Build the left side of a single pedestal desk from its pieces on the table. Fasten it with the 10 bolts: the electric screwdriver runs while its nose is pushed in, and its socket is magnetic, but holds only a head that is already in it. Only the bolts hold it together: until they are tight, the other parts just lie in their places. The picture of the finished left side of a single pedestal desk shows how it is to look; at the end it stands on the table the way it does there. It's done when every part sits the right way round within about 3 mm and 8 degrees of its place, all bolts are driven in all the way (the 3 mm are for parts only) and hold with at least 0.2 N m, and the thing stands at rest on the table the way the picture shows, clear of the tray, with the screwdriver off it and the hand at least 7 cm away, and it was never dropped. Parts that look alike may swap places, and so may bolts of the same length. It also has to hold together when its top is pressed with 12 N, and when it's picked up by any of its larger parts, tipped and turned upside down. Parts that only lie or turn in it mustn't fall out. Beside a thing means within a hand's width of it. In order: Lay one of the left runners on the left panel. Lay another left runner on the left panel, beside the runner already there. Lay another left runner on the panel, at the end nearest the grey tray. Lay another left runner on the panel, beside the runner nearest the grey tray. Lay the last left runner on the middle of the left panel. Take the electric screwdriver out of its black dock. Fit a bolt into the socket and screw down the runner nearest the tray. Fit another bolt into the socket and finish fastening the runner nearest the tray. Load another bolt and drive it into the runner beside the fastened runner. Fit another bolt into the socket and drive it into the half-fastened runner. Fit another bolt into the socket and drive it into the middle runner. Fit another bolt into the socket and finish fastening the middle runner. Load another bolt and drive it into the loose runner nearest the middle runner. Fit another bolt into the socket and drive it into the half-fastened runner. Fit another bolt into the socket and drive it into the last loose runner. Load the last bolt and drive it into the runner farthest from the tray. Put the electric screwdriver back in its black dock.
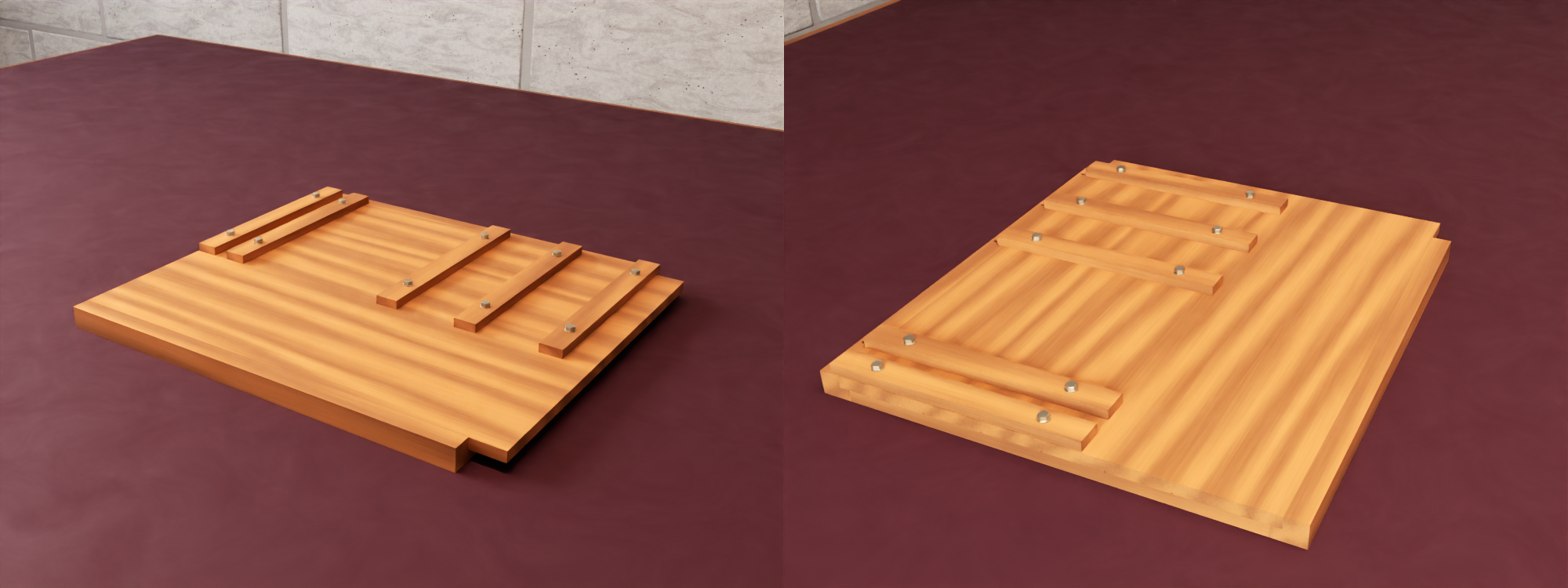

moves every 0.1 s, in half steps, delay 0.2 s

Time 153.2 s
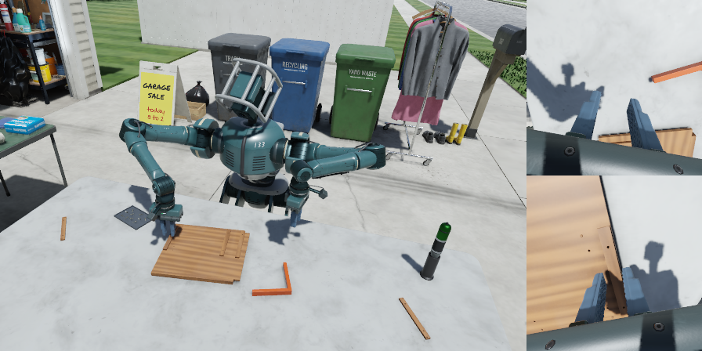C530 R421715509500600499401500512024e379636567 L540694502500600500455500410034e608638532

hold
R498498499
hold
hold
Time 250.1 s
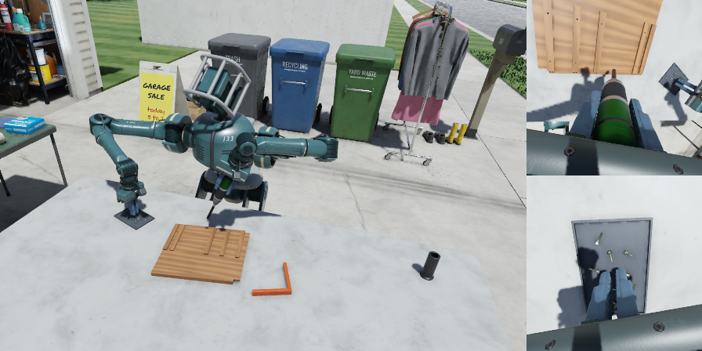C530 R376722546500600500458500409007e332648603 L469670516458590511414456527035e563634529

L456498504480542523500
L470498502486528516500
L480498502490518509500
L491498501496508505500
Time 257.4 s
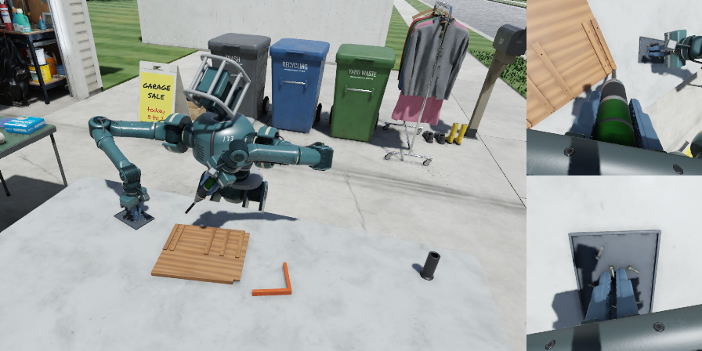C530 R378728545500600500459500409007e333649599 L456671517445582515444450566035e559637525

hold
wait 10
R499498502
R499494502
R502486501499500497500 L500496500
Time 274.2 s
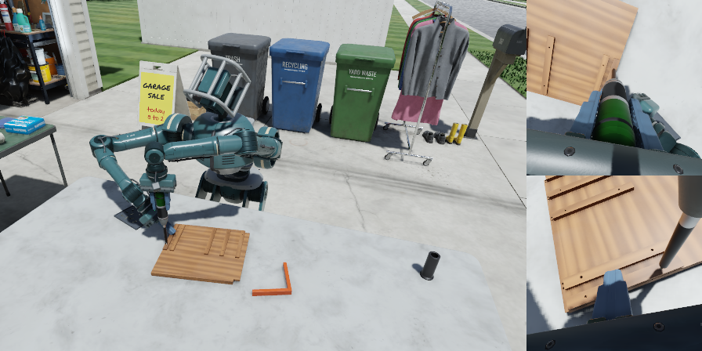C530 R423722516569569479472500404000e339664582 L420681500500600500400500502035e491625523

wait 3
L500500500
L500496500
L500494500
L501496498
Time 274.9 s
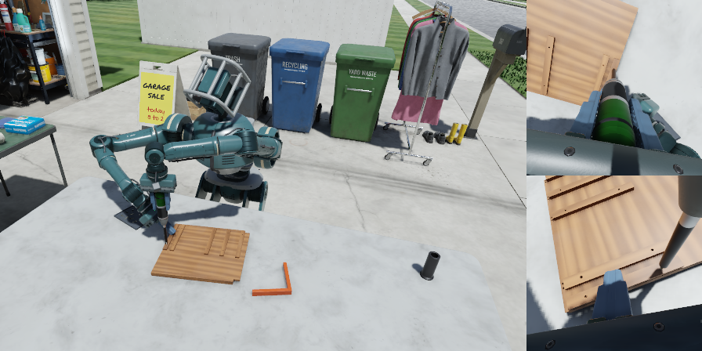C530 R423722516569569479472500404000e339664582 L420681500500600500400500502035e491625523

hold
L501500498
hold
L501500498
L501500498
hold
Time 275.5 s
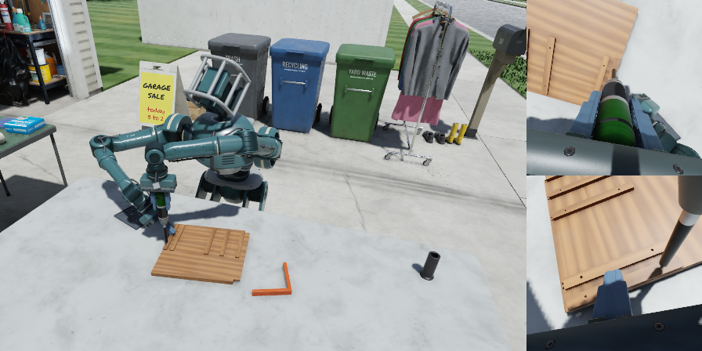C530 R423722516569569479472500404000e339664582 L420681500500600500400500502035e491625523

L500500500
L497502501
hold
hold
L501504498
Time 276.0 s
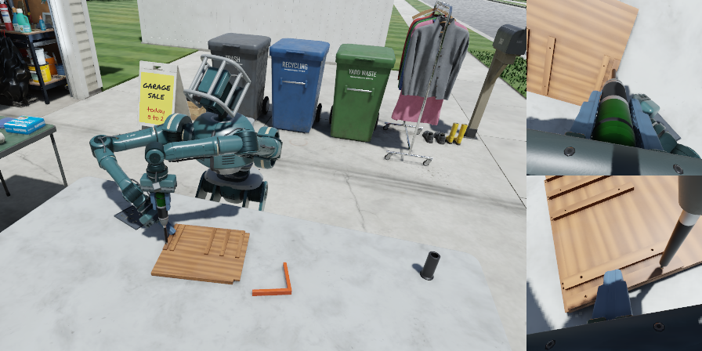C530 R423722516569569479472500404000e339664582 L420681500500600500400500502035e491625523

hold
hold
hold
hold
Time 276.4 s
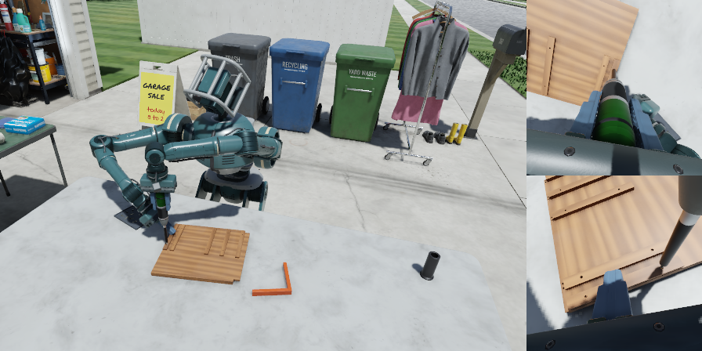C530 R423722516569569479472500404000e339664582 L420681500500600500400500502035e491625523

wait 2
L500500500
L500496500
L498494499
L496496499
hold
L501500498
hold
L503500499
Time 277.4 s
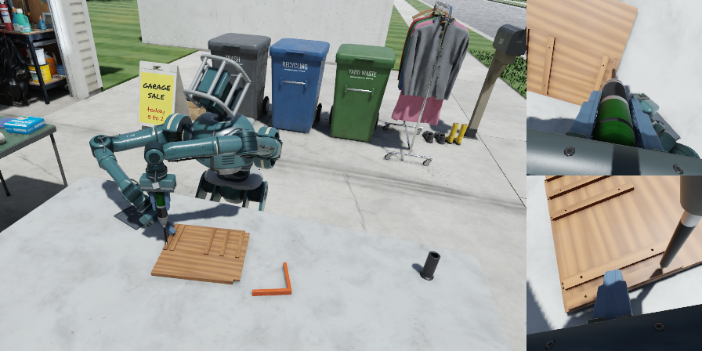C530 R423722516569569479472500404000e339664582 L420681500500600500400500502035e491625523

L500500500
L497500501
hold
L501500498
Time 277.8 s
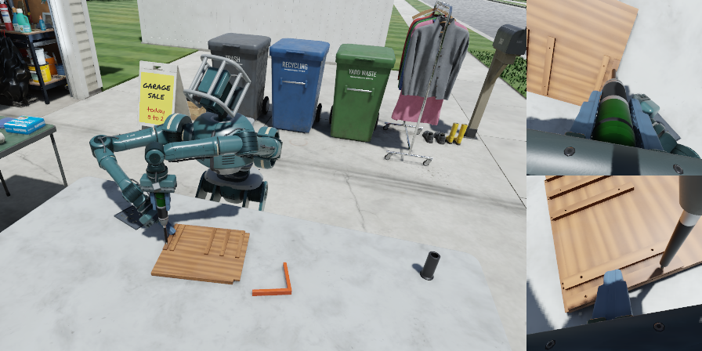C530 R423722516569569479472500404000e339664582 L420681500500600500400500502035e491625523

hold
L500500500
hold
hold
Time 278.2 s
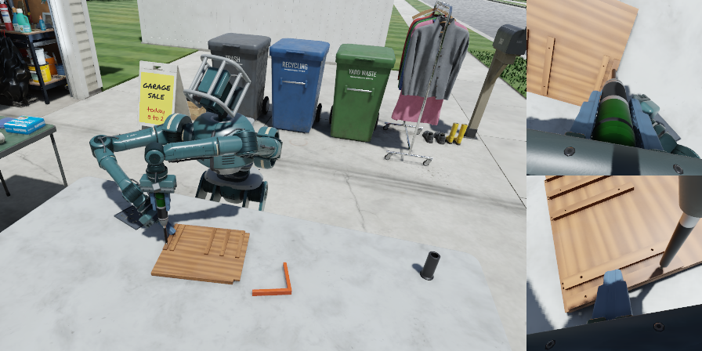C530 R423722516569569479472500404000e339664582 L420681500500600501400500502035e491626522

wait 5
L500500500
L501504498
L501506498
hold
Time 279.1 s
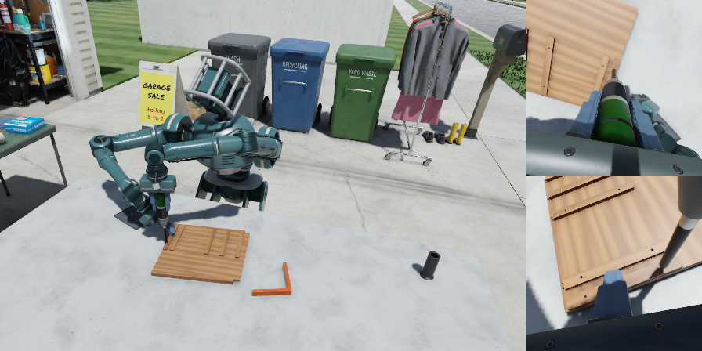C530 R423722516569569479472500404000e339664582 L420682500500600500400500502035e491626522

L500502500
hold
hold
L501500498
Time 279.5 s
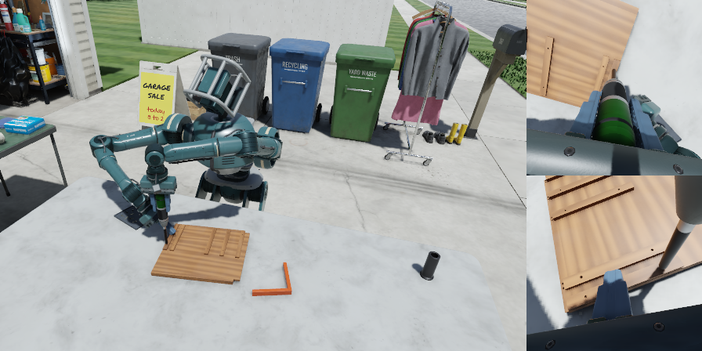C530 R423722516569569479472500404000e339664582 L420683500500600500400500502035e491626522

L501502498
L500504500
L500508500
hold
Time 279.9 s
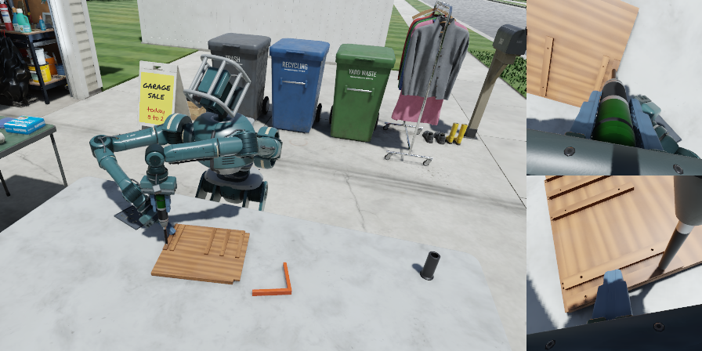C530 R423722516569569479472500404000e339664582 L420683500500600501400500502035e492626522

L499508497
hold
L500508500
Le499494502
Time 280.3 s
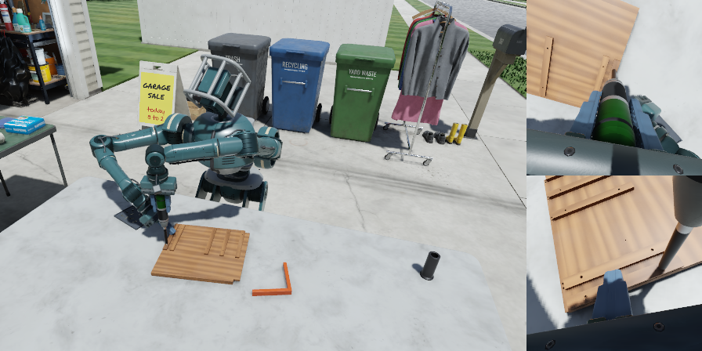C530 R423722516569569479472500404000e339664582 L420683500500600501400500502035e491626522

L500508500
hold
L498508499
hold
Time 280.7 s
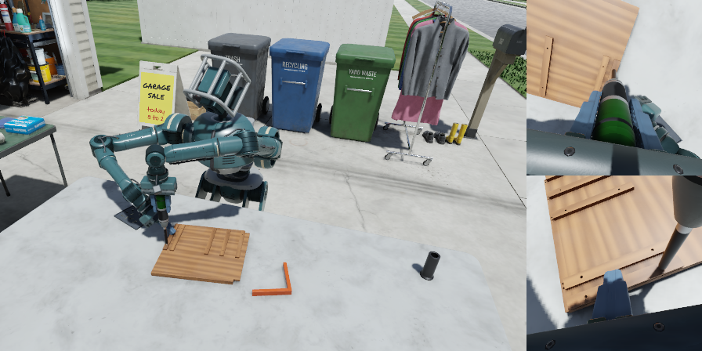C530 R423722516569569479472500404000e339664582 L420683500500600500400500502035e491626522

hold
L498508499
hold
hold
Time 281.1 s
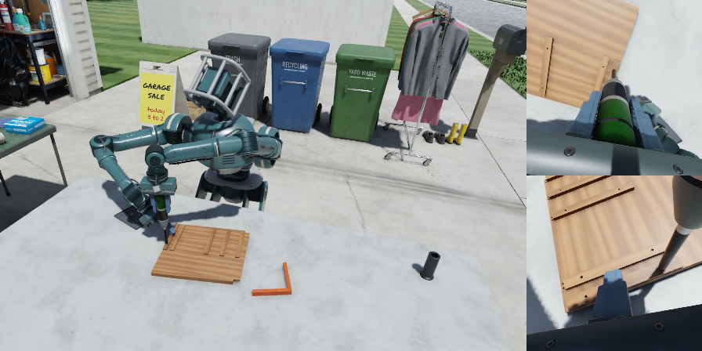C530 R423722516569569479472500404000e339664582 L420684500500600500400500502035e491626522

L501508498
hold
hold
hold
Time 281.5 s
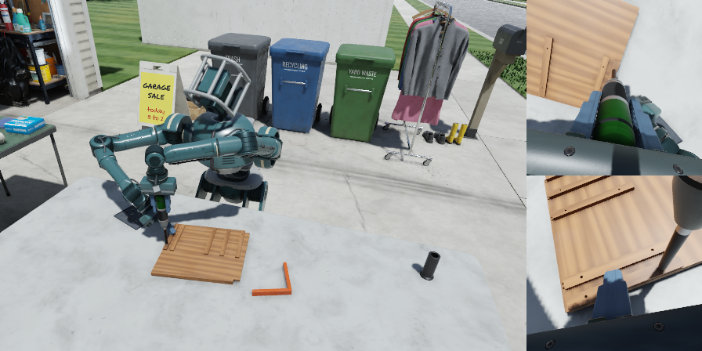C530 R423722516569569479472500404000e339664582 L420684500500600500400500502035e491626522

L498508499
hold
hold
L501510498
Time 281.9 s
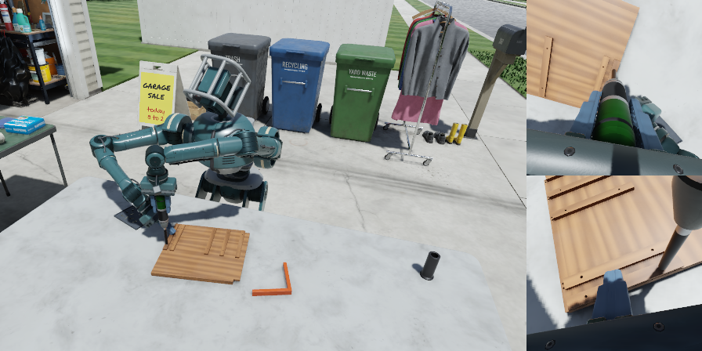C530 R423722516569569479472500404000e339664582 L420684500500600500400500502035e491626522

hold
hold
L498508499
hold
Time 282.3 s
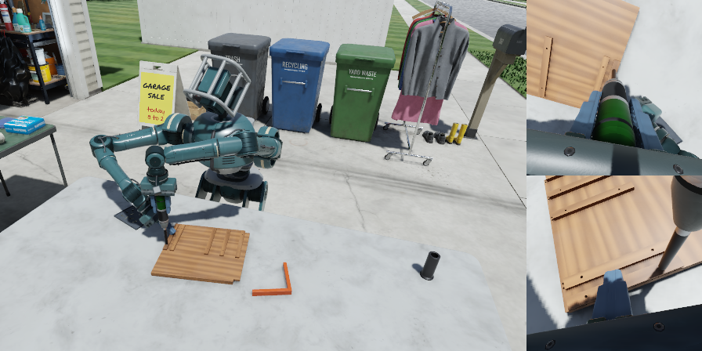C530 R423722516569569479472500404000e339664582 L420684500500600500400500502035e491626522

L498510499
hold
hold
L500508500
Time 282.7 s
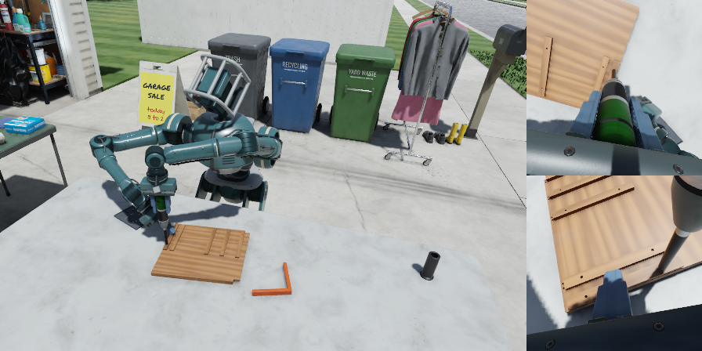C530 R423722516569569479472500404000e339664582 L420684500500600500400500502035e491626522

hold
L500510500
hold
hold
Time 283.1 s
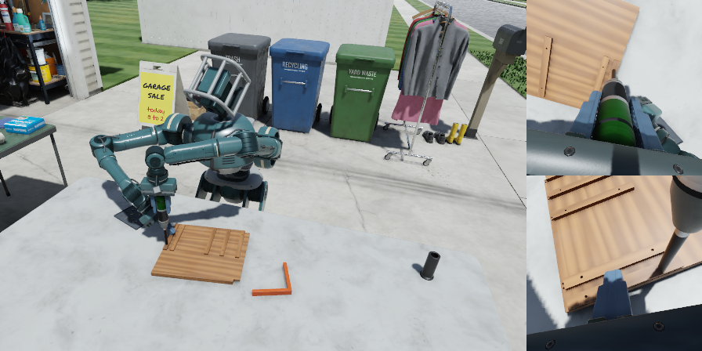C530 R423722516569569479472500404000e339664582 L420684500500600500400500502035e491626522

hold
hold
hold
L501508498
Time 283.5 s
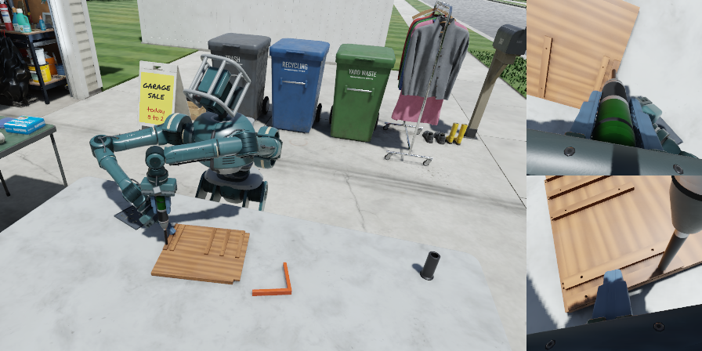C530 R423722516569569479472500404000e339664582 L420685500500600500400500502035e491626522

hold
hold
hold
hold
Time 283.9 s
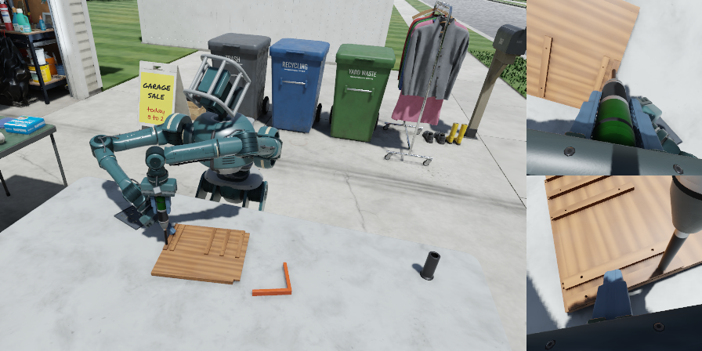C530 R423722516569569479472500404000e339664582 L420685500500600500400500501035e491626522

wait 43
L500506500
L500504500
L500500500
L500496500
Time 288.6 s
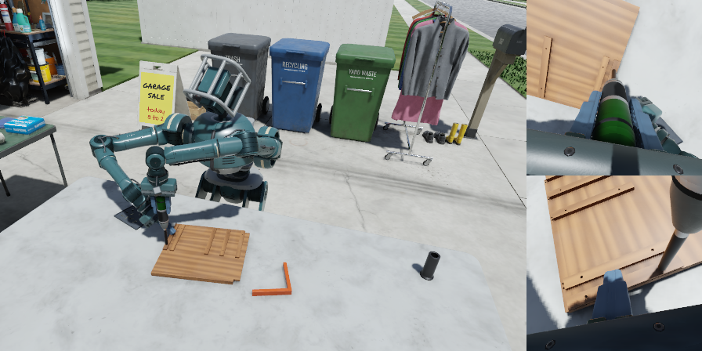C530 R423722516569569479472500404000e339664582 L420685500500600500400500502035e492626522

L500490500
L500480500
L502466501
R499508502 L504462501499502502500
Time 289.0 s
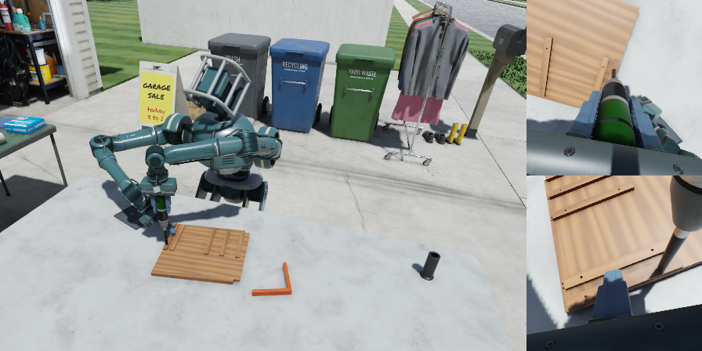C530 R423722516569569479472500404000e339664582 L420684500500600500400500502035e492625522

R499502502 L513462505502508507500
R499492502 L528464512502516513500
R497480501504502501500 L547470518503528522500
R496466501506506502500 L562476528503538528500
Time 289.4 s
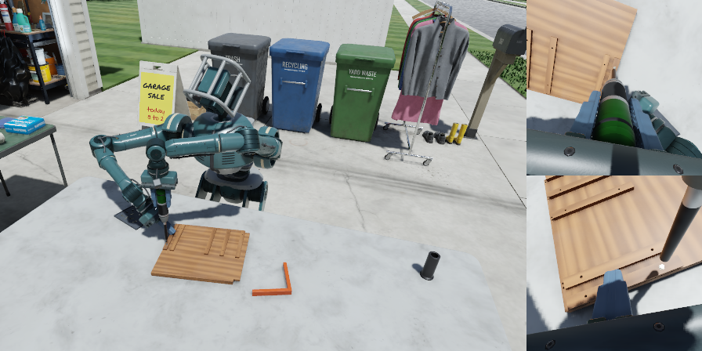C530 R423722516569570480472500404000e338663582 L422676501497600501400497506035e498622522

R490466505512514502500 L573484533503542535500e643510483
R484470509518522502514 L578490537501546540500
R475480517530532506510e495458513 L581492541497548541500
R467490522539542509500 L581492541494546542500
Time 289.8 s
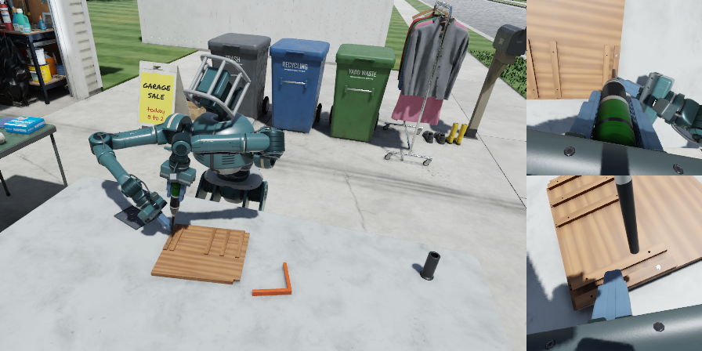C530 R421715517566572480465506407000e337658584 L436672506475597506409474533035e527624519

R462496529544548509500 L571492535494538536500
R460500531543552510500 L559494526494530530500e593544524
R458500530542554512500 L538496517495522520500
R456498529542558512500 L526496511497514514500
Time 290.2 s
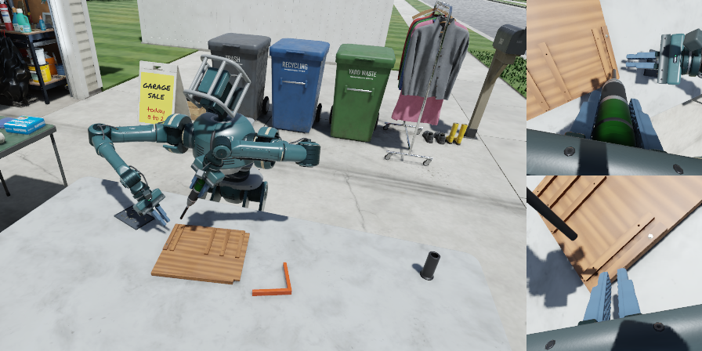C530 R414713522556581482437527427010e337649588 L451671514451586513434454559035e553635522

R454500531540562514500 L513498505
R454498531537564515500 L504498501499502502500
R455498531533564515500e502468518
R457498527531562515500
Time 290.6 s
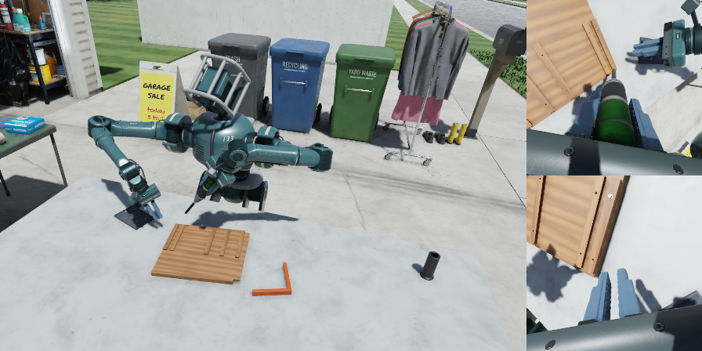C530 R405712528540591486411535471010e336643592 L456670516445582515443450565035e558638524

R457498527528564516500e499488515
R456498529526568517500
R454498531523570520500e495496515
R454496531519568519500e493504514
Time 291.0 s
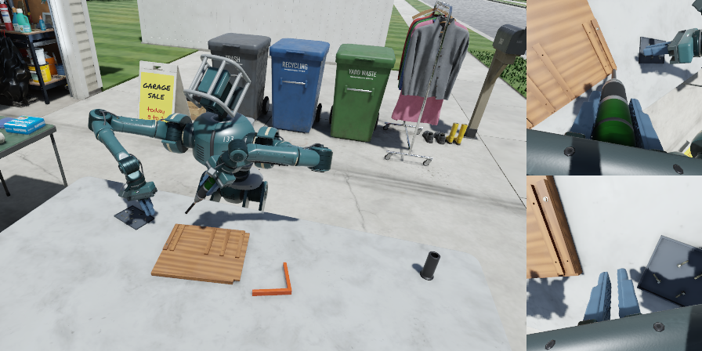C530 R396712534524597491406525522010e336639595 L456670516446582515443450566035e558639524

R456502529515564518500
R459510528513556517500
R460520524509546516500e494520513
R462528525506536513500
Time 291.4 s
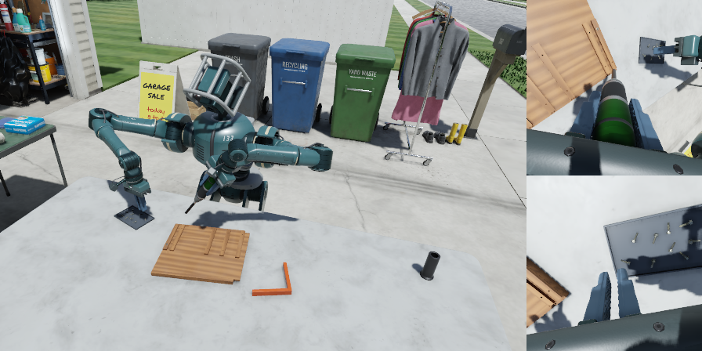C530 R386712540508600496425508566010e335639599 L456670516446582515443450566035e558638524

R467534522504522508500
R475534517503510503500
R485528512e492526512
R492518506
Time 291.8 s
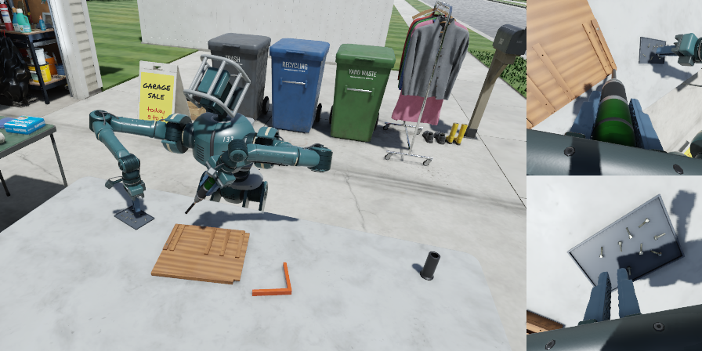C530 R378718545499600500442500581010e333645602 L456670516446582515443450566035e558639524

R495510502
hold
R500500500
hold
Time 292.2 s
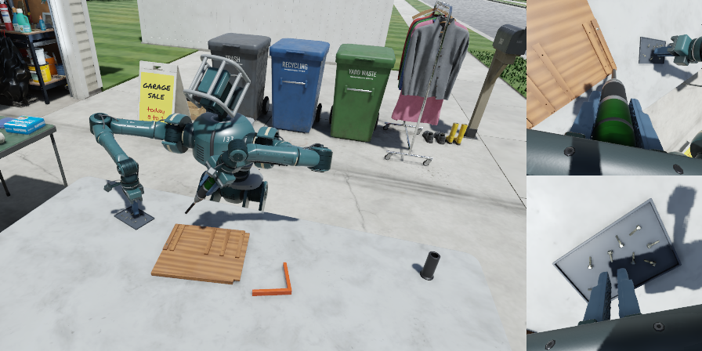C530 R377722546500600500442499582010e332647603 L456670516446582515443450566035e558639524

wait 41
R498502499500504500500
R496506499498510499500
R495508496498512499500
R495510496
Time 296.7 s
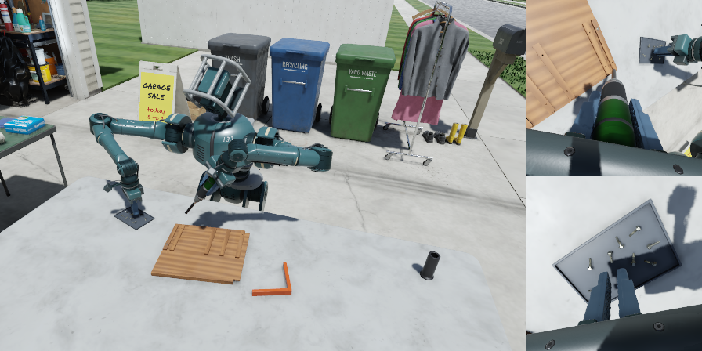C530 R376722546500600500445500583010e332648604 L456670516446582515443450566035e558639524

R495510496
R495510496
R495510496
R497510497
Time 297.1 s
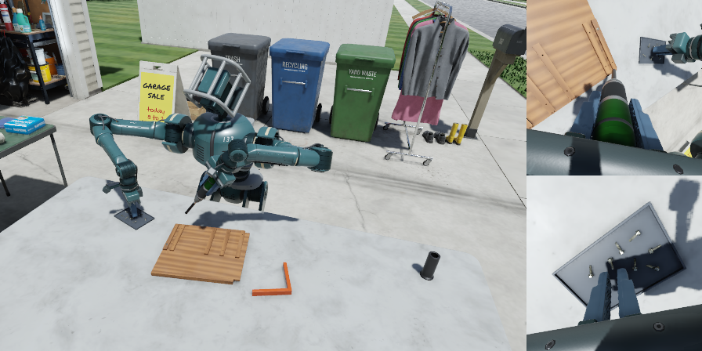C530 R375724545500600500447500585010e332648603 L456670516446582515443450566035e558639524

R499510497
R500508500
R500508500
R500506500
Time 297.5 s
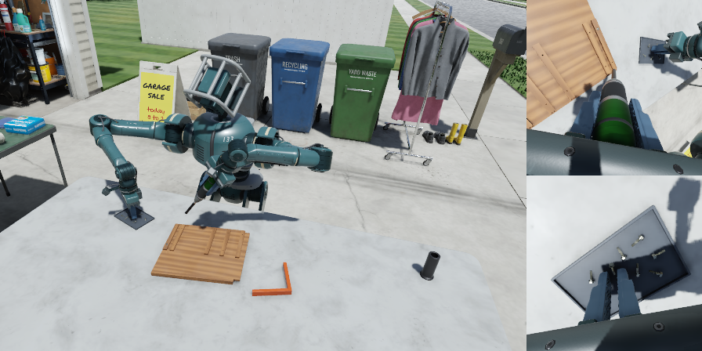C530 R375726544500600500447500585010e332649602 L456670516446582515443450566035e558639524

R500504500
R499504502
R499504502
R499504502
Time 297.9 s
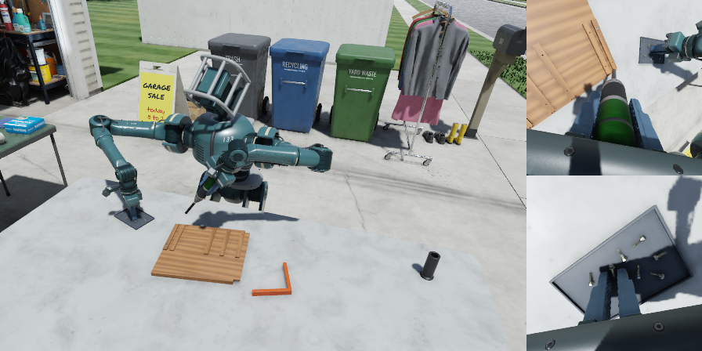C530 R375727544500600500447500585010e332649602 L456670516446582515443450566035e558639524

R500504500
R500500500
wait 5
R500500500500500500490
hold
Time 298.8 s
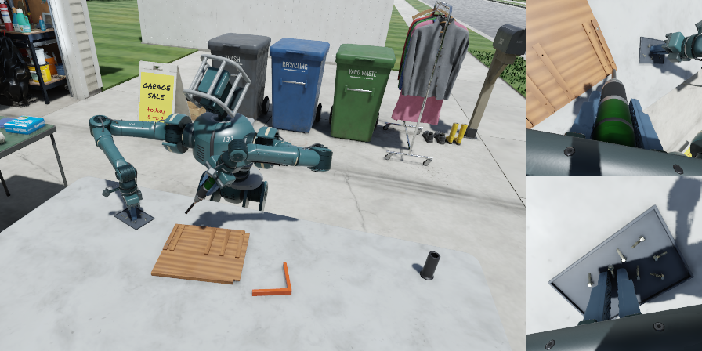C530 R375728545500600500447500585010e332650602 L456670516446582515443450566035e558639524

hold
hold
hold
hold
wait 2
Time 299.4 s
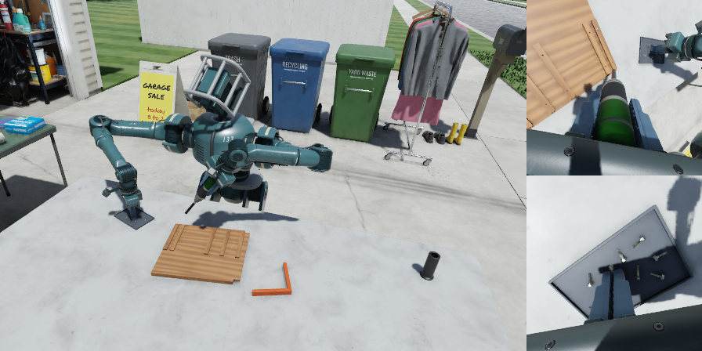C530 R375728544500600500447500585002e332650602 L456670516446582515443450566035e558639524

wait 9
R500494500
R500488500 L501496498
R503482499500498500500
R504478499499492497500
R512474496498484495500
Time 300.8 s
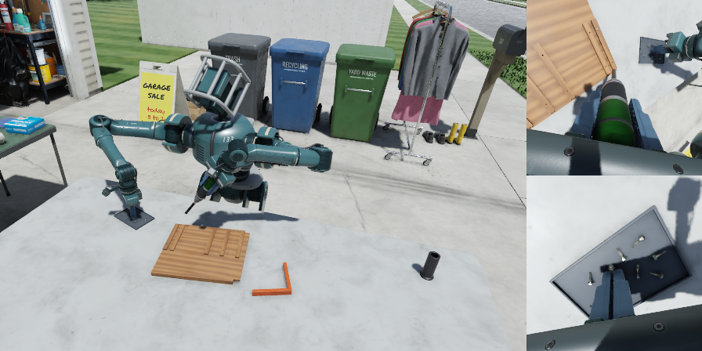C530 R375726544500600500447500585002e332649603 L456670516446582515443450566035e558639524

R522474493496474492500 L498498499
R534476488494458487500
R543480485489446483500 L500498500
R550484483485438482500
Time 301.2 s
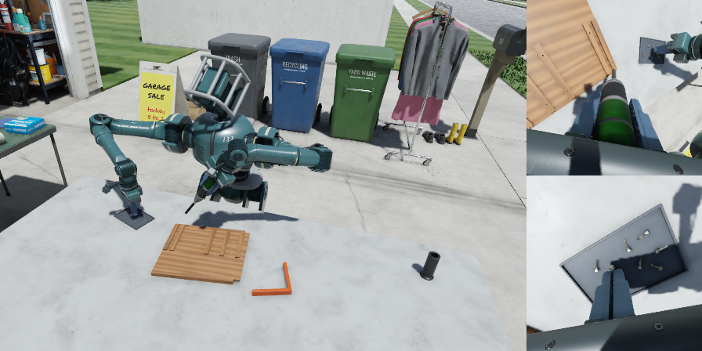C530 R378721543504600498435504576002e332648603 L456670516446582515443450566035e558638524

R553488480483432482500e501500490
R553488480481432481500
R551488480479436482500
R549490481476440483500
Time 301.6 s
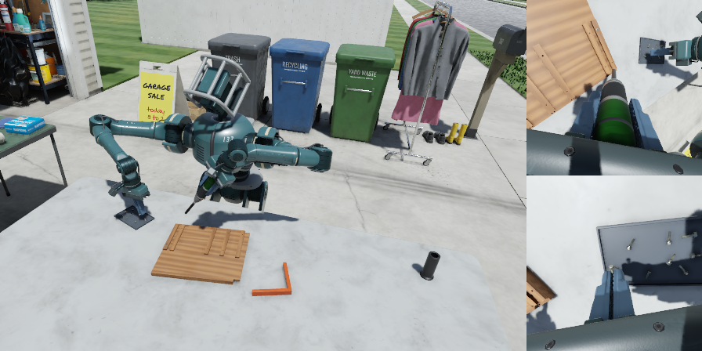C530 R389717540520598493409521537002e332649601 L456670516446582515443450566035e558639524

R550490479474440485500
R551488480469438485500
R553488480465436484500e503506486
R555486481463436485500
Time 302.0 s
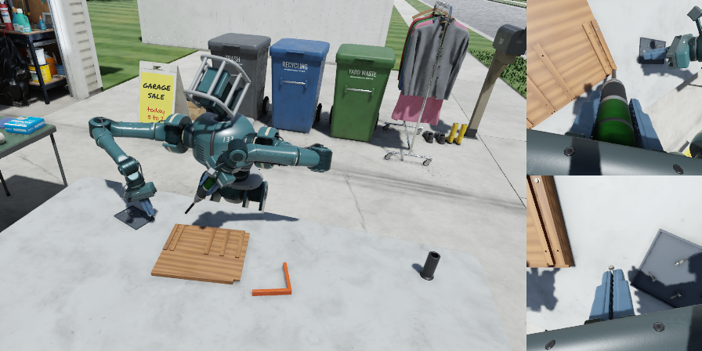C530 R400715535536593488407534489002e333651598 L456670516446582515443450566035e558639524

R555486483460438486500
R552488484460442488500
R551486481458446488500
R549486481457450490500
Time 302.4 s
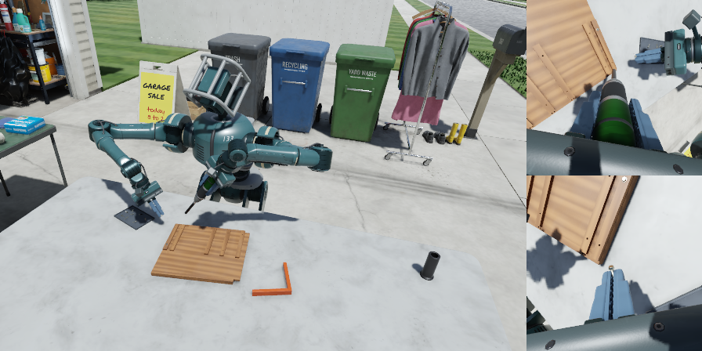C530 R411712532551584484427533440002e333654595 L456670516446582515443450566035e558638524

R546486484459454490500
R546488484463460491500
R546490482468466493500
R543492485476476496500
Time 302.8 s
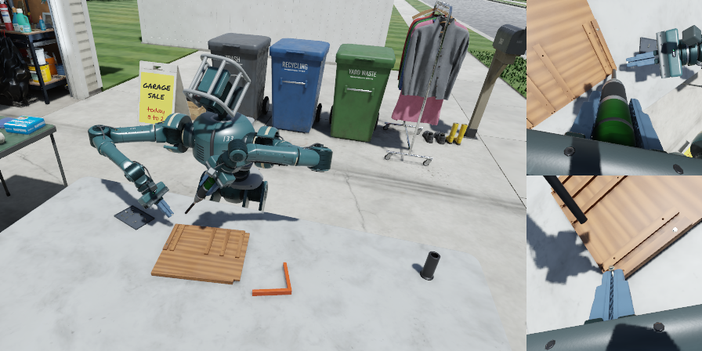C530 R421709528564575481457514411002e335658591 L456670516446582515443450566035e558638524

R537494490484486497500
R525498496
R514500496498498499500e506492487
hold
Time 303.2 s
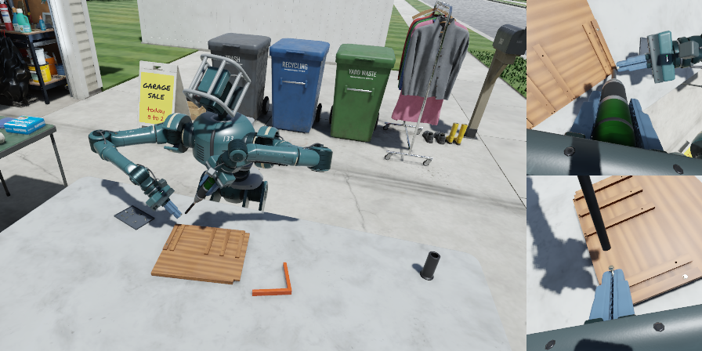C530 R430708525569569480471501404002e337660585 L456670516446582515443450566035e558638524

R502500501
hold
hold
hold
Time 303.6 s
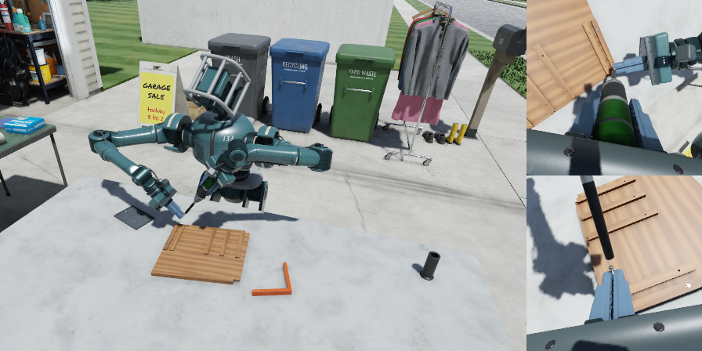C530 R431708525569569480472501404002e337659584 L456670516446582515443450566035e558638524

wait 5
R503498499
R505494498
R506492496
R505490498
R503490499
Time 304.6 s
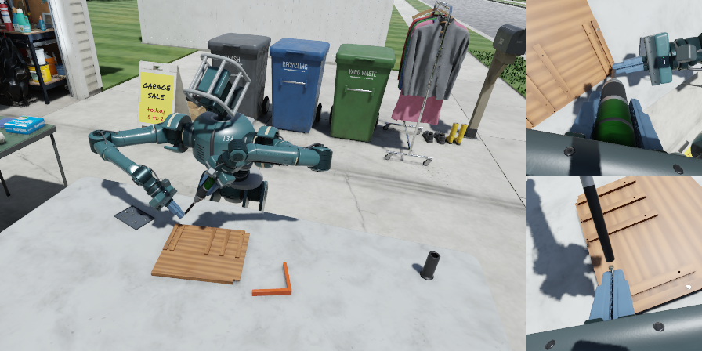C530 R432707524569569480472501404002e338658584 L456670516446582515443450566035e558638524

R503494499
R504496499
R504496499
R504494501 L500498500504494499500
